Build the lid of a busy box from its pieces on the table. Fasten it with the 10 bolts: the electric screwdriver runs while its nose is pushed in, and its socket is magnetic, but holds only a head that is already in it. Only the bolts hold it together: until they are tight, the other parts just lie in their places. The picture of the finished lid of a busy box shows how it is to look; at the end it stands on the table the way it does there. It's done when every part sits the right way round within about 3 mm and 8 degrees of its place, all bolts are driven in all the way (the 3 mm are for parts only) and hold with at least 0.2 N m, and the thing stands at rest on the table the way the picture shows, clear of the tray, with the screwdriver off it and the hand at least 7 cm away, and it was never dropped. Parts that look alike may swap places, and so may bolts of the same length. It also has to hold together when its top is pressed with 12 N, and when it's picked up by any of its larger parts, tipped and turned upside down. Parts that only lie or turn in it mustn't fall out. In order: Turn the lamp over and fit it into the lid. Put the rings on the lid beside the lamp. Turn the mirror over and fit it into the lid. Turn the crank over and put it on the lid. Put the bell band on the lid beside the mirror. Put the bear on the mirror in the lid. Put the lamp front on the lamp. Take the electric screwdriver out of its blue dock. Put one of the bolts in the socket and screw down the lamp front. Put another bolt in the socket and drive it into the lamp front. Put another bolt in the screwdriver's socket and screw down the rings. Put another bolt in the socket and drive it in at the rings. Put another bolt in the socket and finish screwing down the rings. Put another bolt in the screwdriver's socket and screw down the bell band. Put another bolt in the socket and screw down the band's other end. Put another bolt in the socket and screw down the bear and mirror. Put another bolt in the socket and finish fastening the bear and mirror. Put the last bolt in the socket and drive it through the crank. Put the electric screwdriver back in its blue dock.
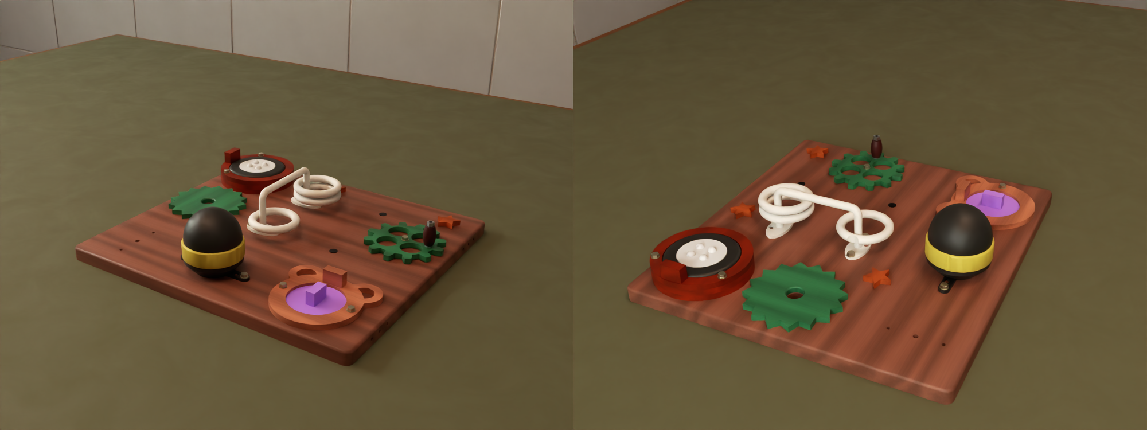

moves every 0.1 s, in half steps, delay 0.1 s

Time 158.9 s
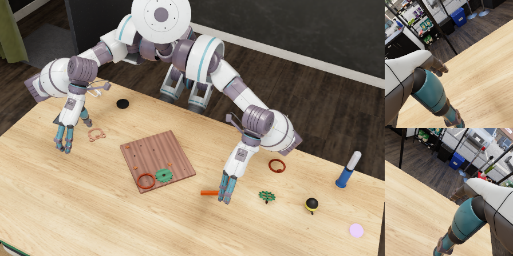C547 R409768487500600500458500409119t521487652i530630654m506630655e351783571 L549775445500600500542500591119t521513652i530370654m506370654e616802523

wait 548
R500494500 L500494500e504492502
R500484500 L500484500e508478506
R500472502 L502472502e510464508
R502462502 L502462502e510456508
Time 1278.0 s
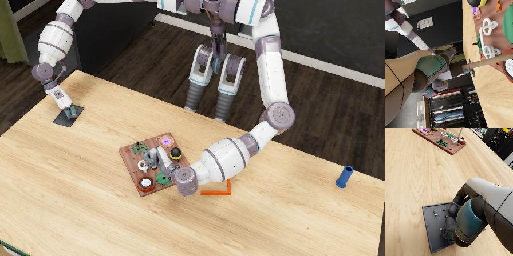C547 R365849595511599511558503419000t524545633i527572635m508554593e376738697 L462806489405529510494515401000t582381597i531458582m508455573e599767518

R500498502i500496500 L500504500
Rt500503500i500496500 L500506500
R500504500t500503500i500496500 L500508500
Rt500504500 L500510500
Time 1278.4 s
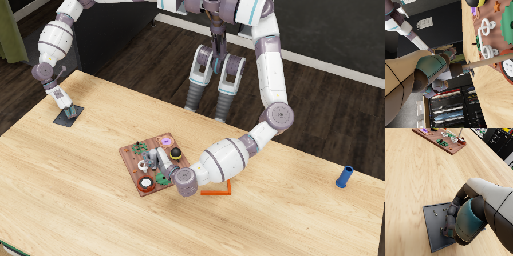C547 R365849596511599511558503419000t524548633i527568635m508554593e376738698 L462807489405529510494516401000t581381597i531458582m508455573e599767518

R500498498t500501499i500498499m500500499 L500510500
Rt500502499i500498499m501500497
R500504500m501500496
Rm500500496 L502508498
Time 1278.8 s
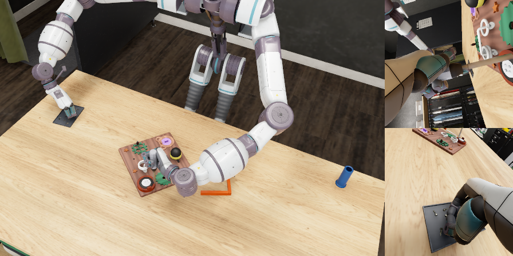C547 R365849596511599511558503419000t524550633i528566635m509554590e376738697 L461808489405530510494515401000t581381597i531458582m507455573e598767518

R500502500m500500496
R500498498m500500497
R500492498500500498500m500501497
R500482498 L502508500
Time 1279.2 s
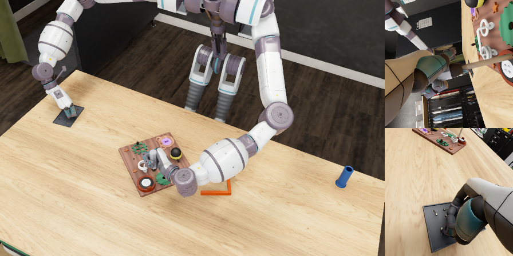C547 R365849596511599511558503419000t524550633i528566635m509554586e376738698 L461808489405530510494515401000t581381597i531458582m507455573e598767518

R504462496504504492500
R510442492511508484500
R514428488517512477500
R516424487521514471500
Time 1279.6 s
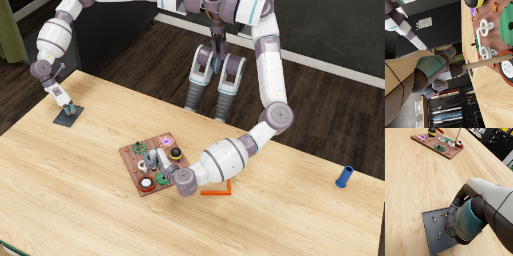C547 R367840595519597515556502417000t524550633i528566635m509555584e376735698 L462808489405530510494515401000t581381597i531458582m507455573e598767518

R523424485521516469500
R531430485521516469500
R539442483519514467500
R547456480517514467500 L502508500
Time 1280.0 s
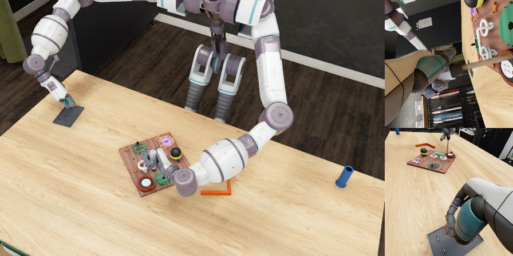C547 R372826593538589524548503412000t524550633i528566635m509555584e375735696 L461808489405530510494515401000t581381597i531458582m507455573e598767518

R555472478515514465500
R563482478515514465500e499514484
R567490476513514464500
R573496475511514464500
